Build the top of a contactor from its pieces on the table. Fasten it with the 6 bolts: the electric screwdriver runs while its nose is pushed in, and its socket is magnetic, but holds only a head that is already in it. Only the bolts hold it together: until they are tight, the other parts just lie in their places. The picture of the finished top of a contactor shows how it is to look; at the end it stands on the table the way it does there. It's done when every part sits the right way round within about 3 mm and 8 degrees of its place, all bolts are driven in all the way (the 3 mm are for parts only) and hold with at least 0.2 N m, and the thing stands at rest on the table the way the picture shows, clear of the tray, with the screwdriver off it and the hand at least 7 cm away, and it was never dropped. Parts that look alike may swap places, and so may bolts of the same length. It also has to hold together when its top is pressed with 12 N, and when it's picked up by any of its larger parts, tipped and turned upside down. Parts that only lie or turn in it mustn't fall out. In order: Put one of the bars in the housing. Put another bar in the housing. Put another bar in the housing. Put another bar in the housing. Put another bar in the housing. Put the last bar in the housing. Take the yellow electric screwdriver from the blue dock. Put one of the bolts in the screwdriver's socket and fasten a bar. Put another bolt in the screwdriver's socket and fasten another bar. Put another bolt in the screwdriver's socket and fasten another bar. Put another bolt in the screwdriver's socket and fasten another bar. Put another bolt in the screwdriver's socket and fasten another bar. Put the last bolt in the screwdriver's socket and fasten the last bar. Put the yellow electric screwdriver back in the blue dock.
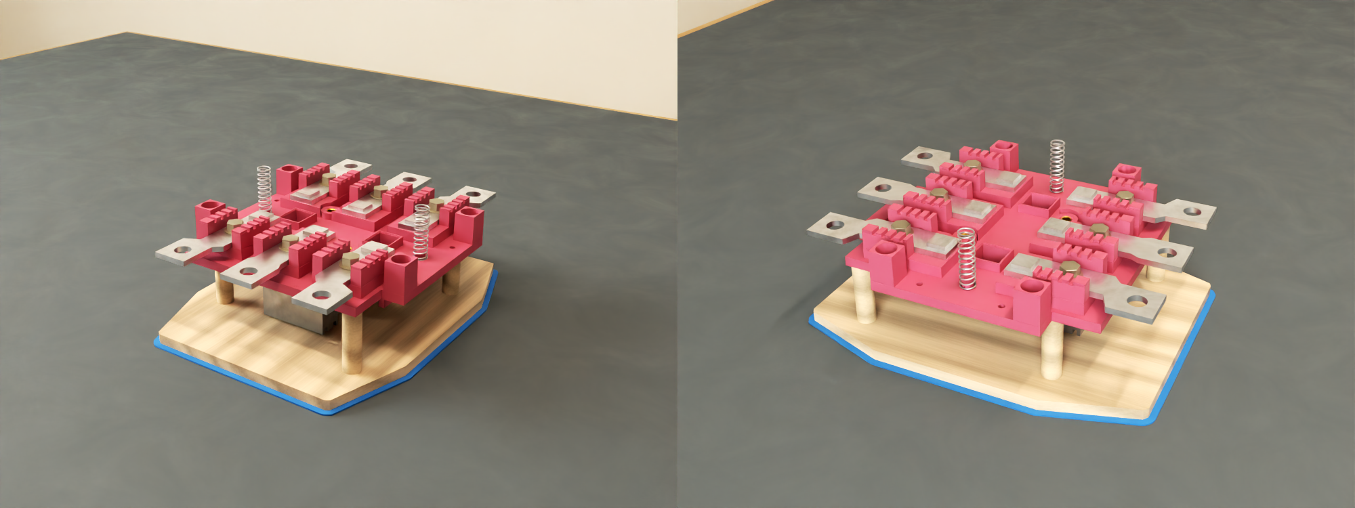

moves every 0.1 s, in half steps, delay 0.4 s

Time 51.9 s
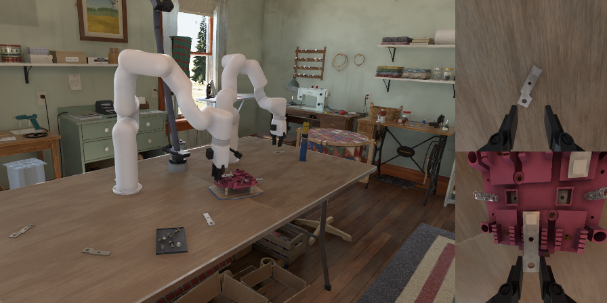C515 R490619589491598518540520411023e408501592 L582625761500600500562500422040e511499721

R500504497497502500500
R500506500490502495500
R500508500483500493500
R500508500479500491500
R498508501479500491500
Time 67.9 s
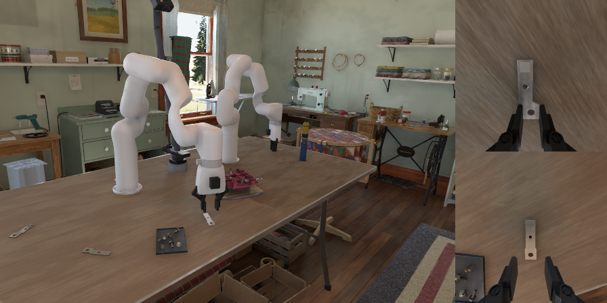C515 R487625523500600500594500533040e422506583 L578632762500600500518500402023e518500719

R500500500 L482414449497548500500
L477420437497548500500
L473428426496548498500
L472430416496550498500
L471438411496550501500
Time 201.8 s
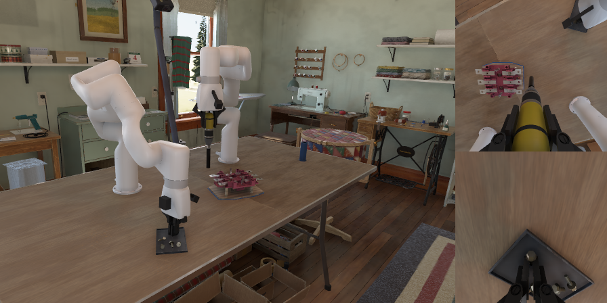C515 R457636498495600494579500438005e389514548 L482559572500600502409501459035e502509674

R457446527521496484500
R447442543528494478500
R445442561533492474500e416490559
R451446575535492473500
R464450587536494471500
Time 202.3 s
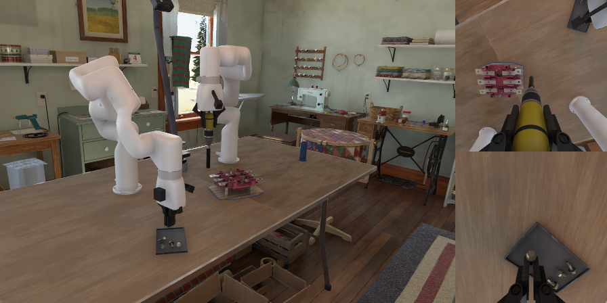C515 R453627500500600500579500439005e385510554 L482559572500600502409501459035e502509674

R479456598536492471500
R493464599533492471500
R510474603533492471500
R524482604535494470500
R541492596533494471500
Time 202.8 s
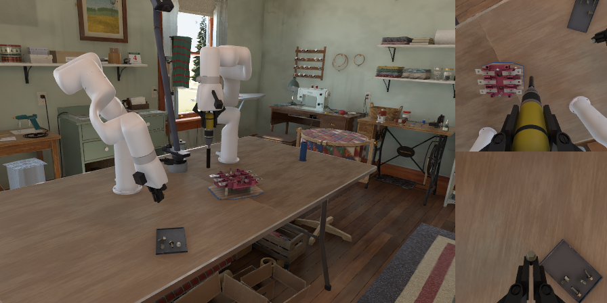C515 R441613518522594527582497443005e363508570 L482559572500600502409501459035e502509674

R555498587532494470500
R568504581531494468500
R578506575531496468500
R587508560531498468500
R589508550529498469500
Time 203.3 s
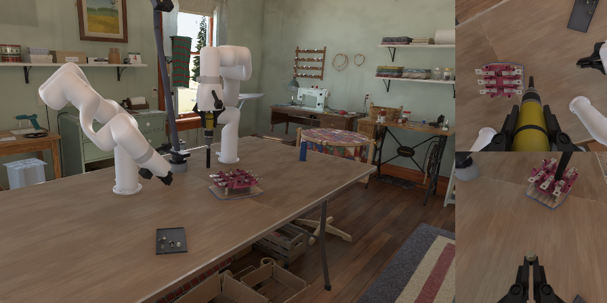C515 R447608544542574553584491447005e344519572 L482559572500600502409501459035e502509674

R582510540525498473500
R575512538519500479500
R560510535512500487500
R543504529506502492500
R527500522
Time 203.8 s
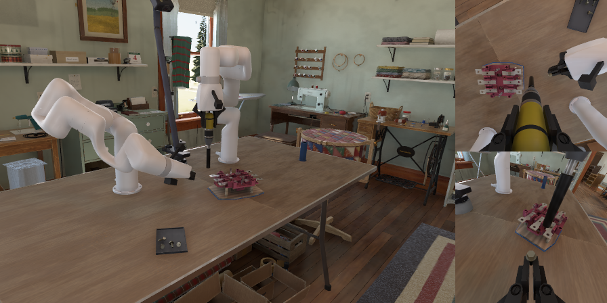C515 R468609561555543572583482447005e343534551 L482559572500600502409501459035e502509674

R513500515
R505500506
hold
R500498500
hold
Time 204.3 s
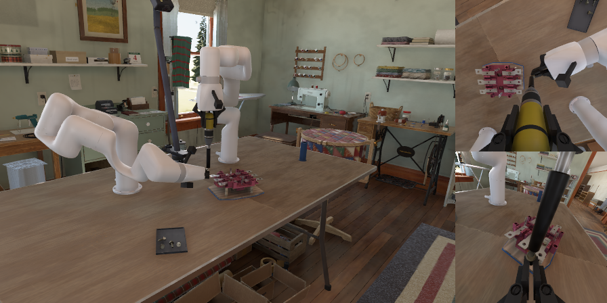C515 R480611568558531575581479446005e350547537 L482559572500600502409501459035e502509674

hold
hold
hold
hold
hold
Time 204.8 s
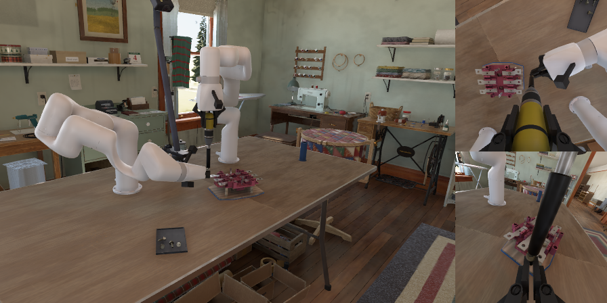C515 R480611569559531575581479445005e350547537 L482559572500600502409501459035e502509674

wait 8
L500500497
L500502497
L502504499
L500504500
R500500500 L500508500
L500510500
L497508503
L494506505
L491506508
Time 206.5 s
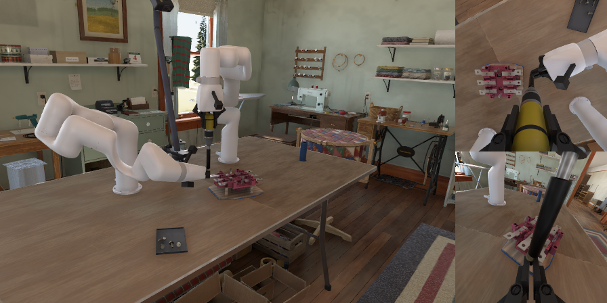C515 R480611569559531575581479445005e350547537 L482559572500600501409501459035e503509674

L491508508500508500500
L494504505500544500500
L494504502503582500500
L498504501504606502500
L498504501504614502500
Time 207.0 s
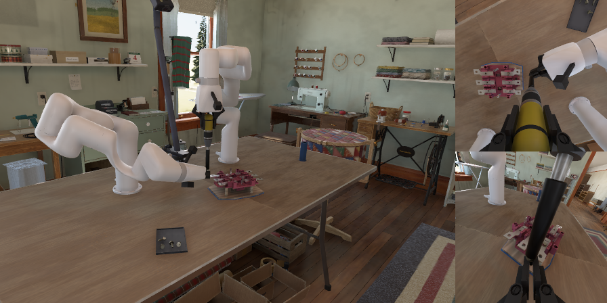C515 R480611569558532575581479445005e350546537 L481560572500600501409501459035e502509675

L497504503504614502500
L497506503504600502500
L498504504503520503500
L500504503503438503500
L498504501503396503500
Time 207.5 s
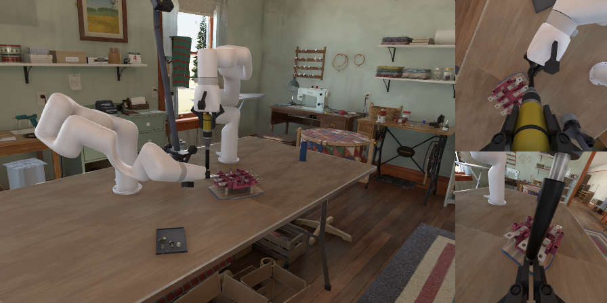C515 R480611569558532575581479446005e350546537 L480560573502600500404502528035e503508676

L497504500503386503500
L498502501503390503500
L497502503503398503500
R500498500505500506500 L498502501503416503500
R498500501510500512500 L498502501503442503500
